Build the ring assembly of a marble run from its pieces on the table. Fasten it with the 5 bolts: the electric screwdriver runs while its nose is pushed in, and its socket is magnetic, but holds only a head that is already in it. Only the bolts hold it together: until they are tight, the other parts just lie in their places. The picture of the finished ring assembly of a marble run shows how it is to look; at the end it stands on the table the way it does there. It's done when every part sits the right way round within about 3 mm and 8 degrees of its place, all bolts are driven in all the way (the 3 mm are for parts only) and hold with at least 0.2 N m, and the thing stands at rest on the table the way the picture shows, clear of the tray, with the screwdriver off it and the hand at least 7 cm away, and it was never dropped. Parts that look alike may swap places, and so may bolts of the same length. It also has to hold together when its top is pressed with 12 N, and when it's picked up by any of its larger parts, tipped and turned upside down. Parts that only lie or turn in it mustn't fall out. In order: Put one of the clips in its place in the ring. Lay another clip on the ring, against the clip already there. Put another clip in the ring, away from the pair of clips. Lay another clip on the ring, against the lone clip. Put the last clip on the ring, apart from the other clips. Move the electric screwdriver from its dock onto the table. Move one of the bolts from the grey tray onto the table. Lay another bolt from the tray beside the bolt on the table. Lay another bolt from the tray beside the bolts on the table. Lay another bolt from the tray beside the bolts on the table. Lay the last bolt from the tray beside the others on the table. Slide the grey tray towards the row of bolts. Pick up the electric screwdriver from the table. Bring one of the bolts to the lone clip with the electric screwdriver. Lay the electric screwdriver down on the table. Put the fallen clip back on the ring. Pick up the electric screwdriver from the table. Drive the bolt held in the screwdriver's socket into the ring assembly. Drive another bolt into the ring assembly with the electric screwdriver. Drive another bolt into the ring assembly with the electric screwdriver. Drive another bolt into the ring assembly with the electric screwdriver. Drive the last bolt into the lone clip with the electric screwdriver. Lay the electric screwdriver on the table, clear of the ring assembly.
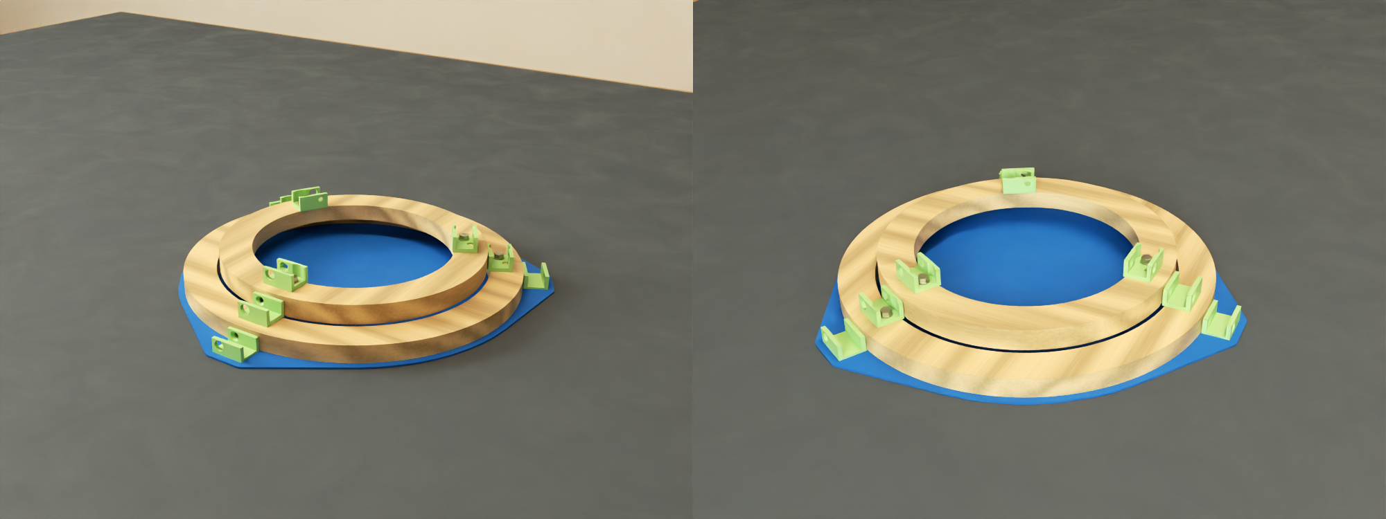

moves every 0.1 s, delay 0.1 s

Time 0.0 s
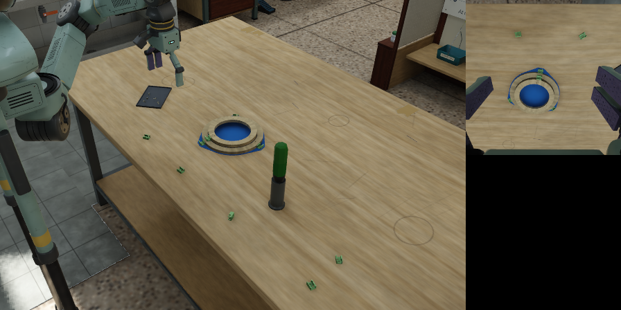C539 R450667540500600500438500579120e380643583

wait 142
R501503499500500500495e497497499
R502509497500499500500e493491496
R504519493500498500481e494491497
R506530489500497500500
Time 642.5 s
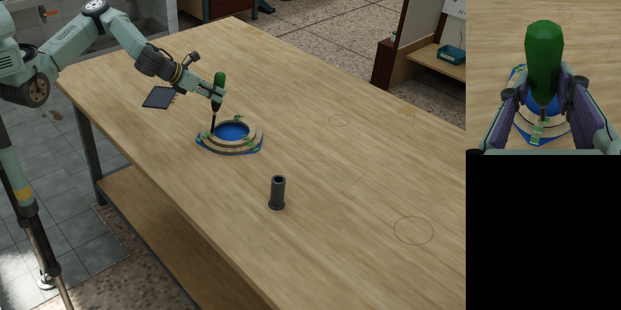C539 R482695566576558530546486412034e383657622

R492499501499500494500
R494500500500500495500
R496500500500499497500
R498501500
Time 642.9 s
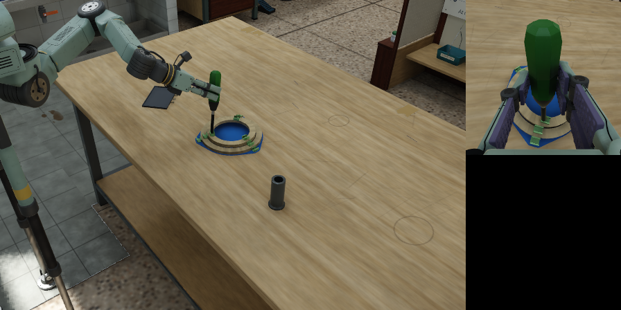C539 R480695567580552530545481413034e381659624

R499500500500500499500
hold
R500500500
hold
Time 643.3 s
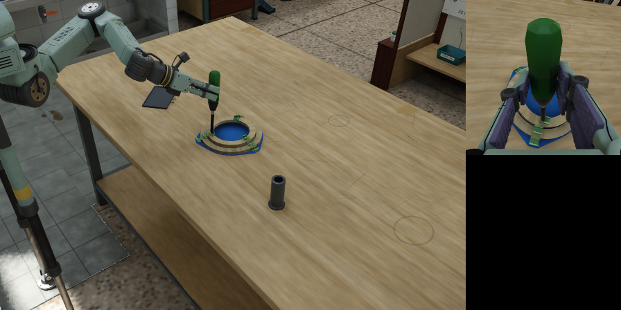C539 R479695567580551530545480413034e380659624

hold
hold
hold
hold
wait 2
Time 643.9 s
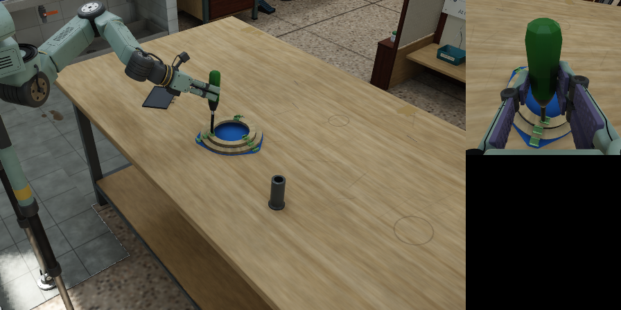C539 R479695567580551530545480413034e380659624

hold
hold
hold
hold
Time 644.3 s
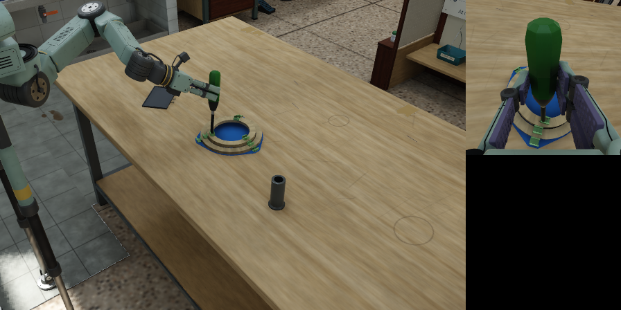C539 R479695567580551530545480413034e380659624

hold
hold
hold
hold
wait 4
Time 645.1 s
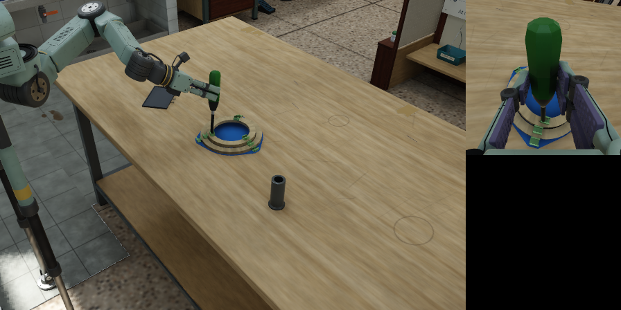C539 R479695567580551530545480413034e380659624

hold
hold
hold
hold
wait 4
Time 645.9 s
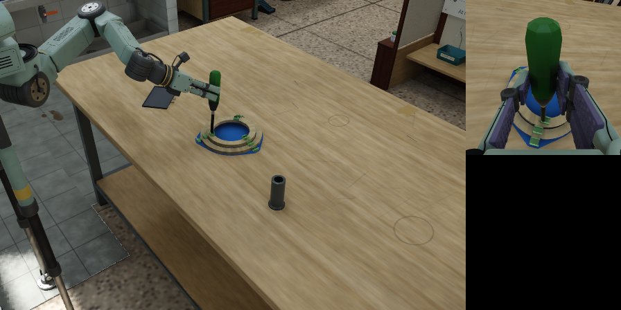C539 R479695567580551530545480413034e380659624

hold
hold
hold
hold
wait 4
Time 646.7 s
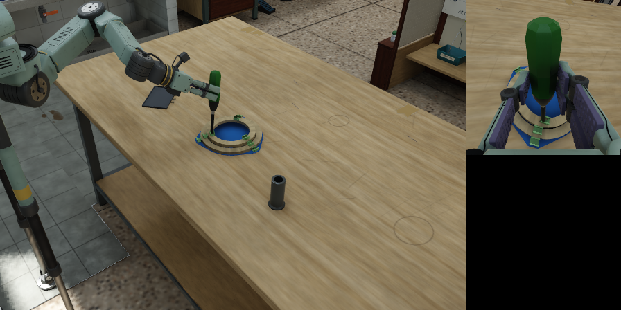C539 R479695567580551530545480413034e380659624

hold
hold
hold
hold
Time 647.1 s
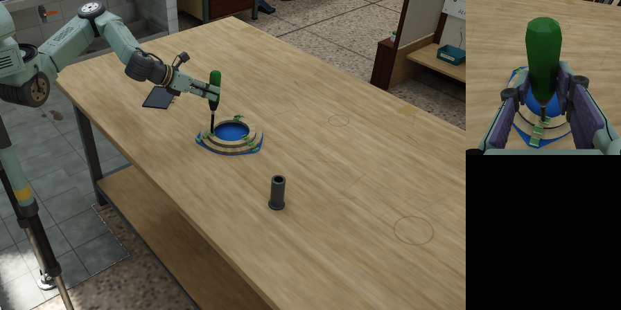C539 R479695567580551530545480413034e380659624

hold
hold
hold
hold
hold
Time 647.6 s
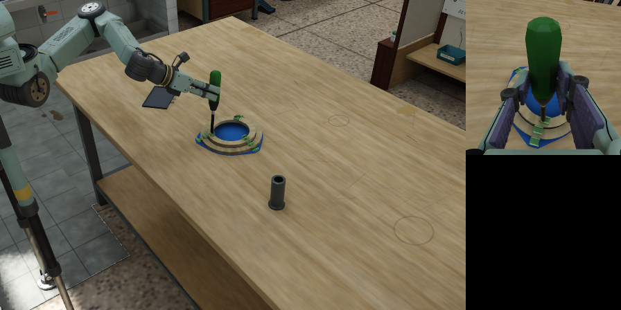C539 R479695567580551530545480413034e380659624

hold
hold
hold
hold
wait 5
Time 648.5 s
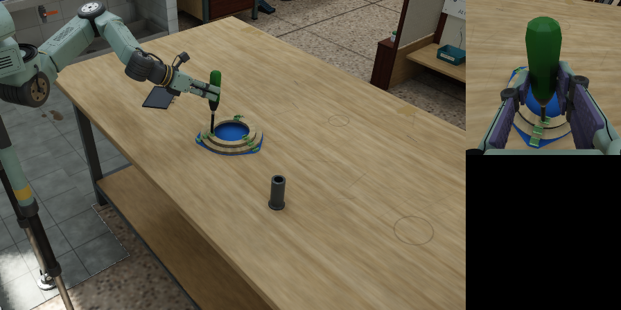C539 R479695567580551530545480413034e380659624

hold
hold
hold
hold
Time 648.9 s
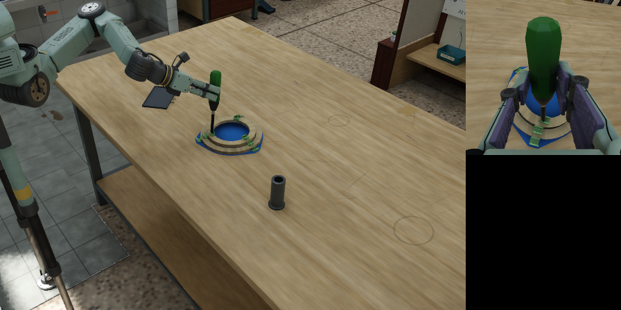C539 R479695567580551530545480413034e380659624

hold
hold
hold
hold
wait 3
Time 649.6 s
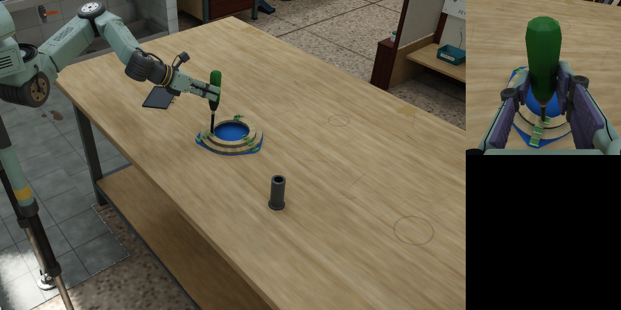C539 R479695567580551530545480413034e380659624

R500500500500500501504
hold
R501500500499500501500
R501500500499500501500
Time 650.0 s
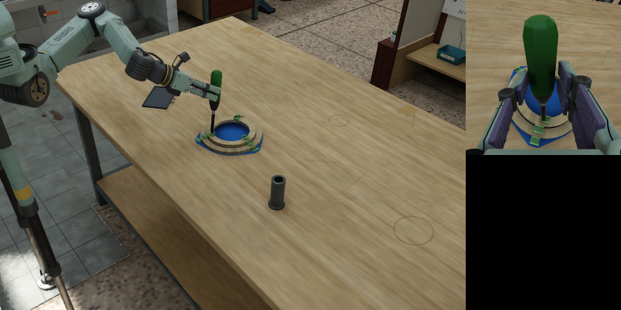C539 R479695567580552530545480413038e380659624

R502501501499500502500
R503501501499501503500
R504501501498501503500
R504501502499500503500
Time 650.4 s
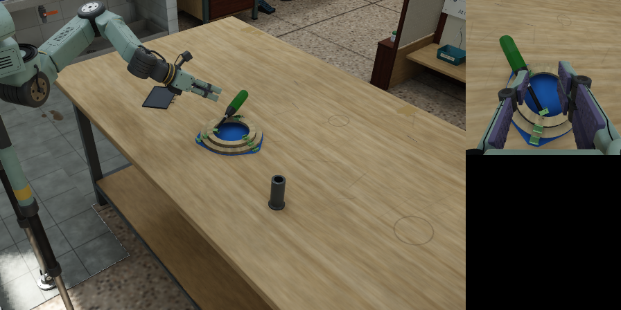C539 R481695567578556528545480413038e381659624

R503500502499500502500
R502500501
R501500500500500501500
hold
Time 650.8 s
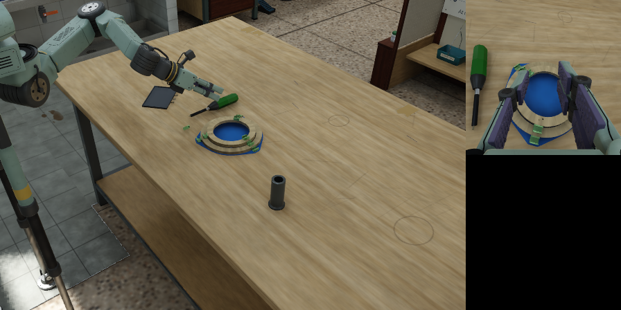C539 R481696568577558528546481413038e381659624

hold
hold
hold
hold
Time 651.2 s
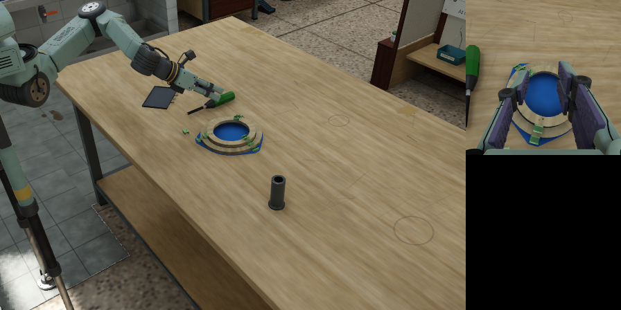C539 R482695568577558528546481413038e381659624

hold
hold
hold
hold
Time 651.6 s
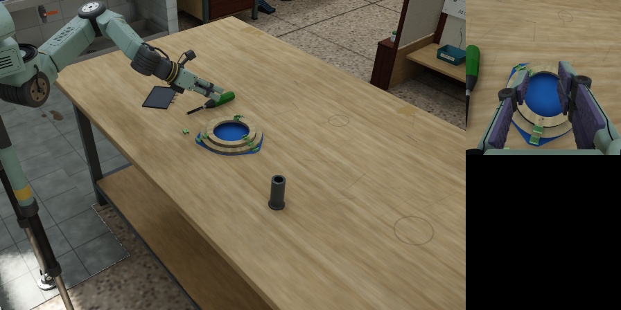C539 R482695568577558528546481413038e381659624

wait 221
R498501500499500501500
R495503499498499503500
R490507499496498507503
R485512498493497512500
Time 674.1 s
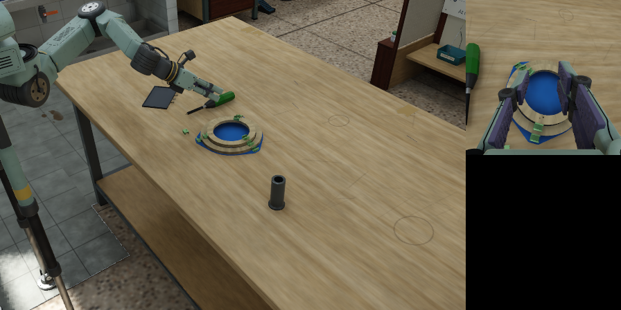C539 R480696568575561527547481414038e381659624

R479516498491495517497
R475520497489495521500
R473521496489495523496
R472523498488495524500
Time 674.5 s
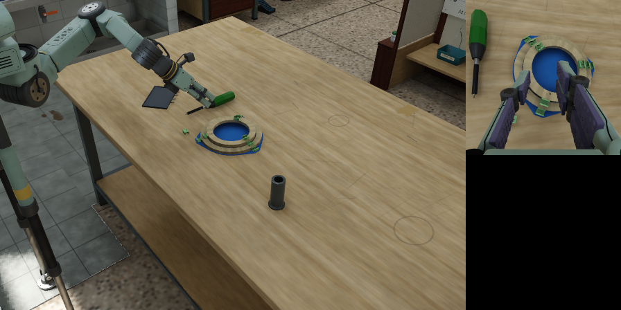C539 R471703567556580522557483420034e381660624

R473522498489496523500
R472522499489497524500
R472521498490498524497
R474520498491499522500
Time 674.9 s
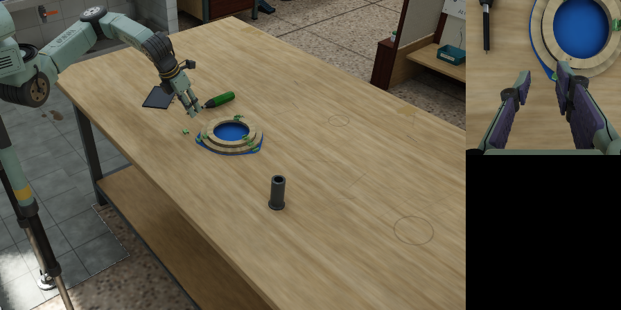C539 R460712566525596510565491425032e382665624

R478516498492499519500
R485511499494499514500
R491505499496500508500
R496502499
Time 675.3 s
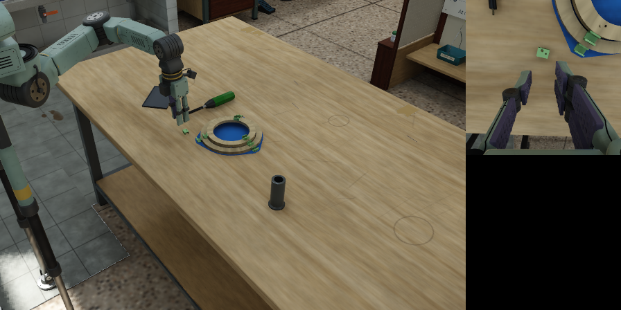C539 R452718565502600501567499426031e383668624

R499500500500500501500
R500500500
hold
hold
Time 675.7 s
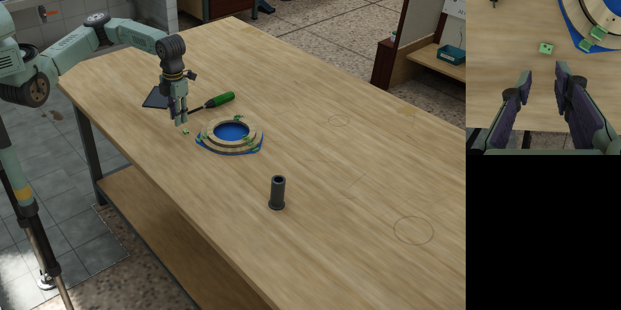C539 R451718565500600500567500426031e384668624

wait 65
R500501500500501500500
R501502500500505500500
R502503500500511500500
R503504500500519500500
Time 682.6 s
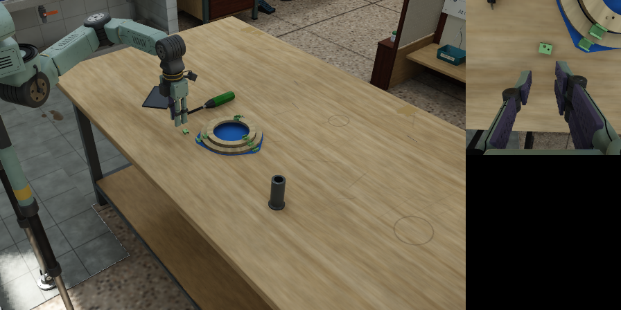C539 R451719565500600500562500421031e384669624

R504505501500526500500
R504505501500531500500
R504505501500534500500
R504506500500535500500
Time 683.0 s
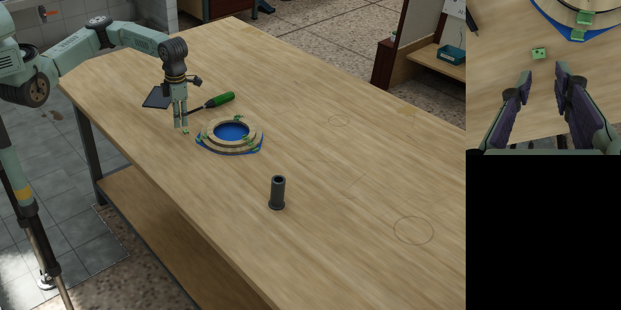C539 R453721565500600500525500403031e385671624

R505507500500536500500
R506507500500536500500
R506506501500535500500
R505506501500535500500e503509499
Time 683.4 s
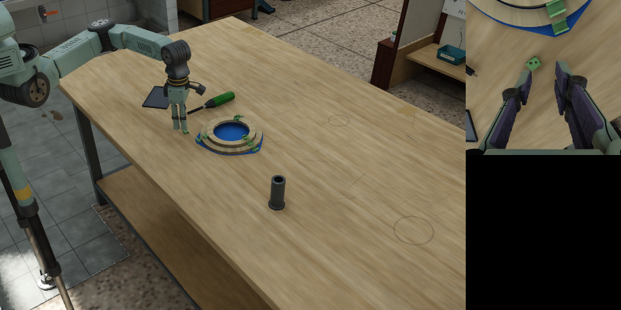C539 R455724565500600500475500403031e386673623

R504507500500536500500
R504508500500535500500
R505507501500534500500
R505507502500532500500
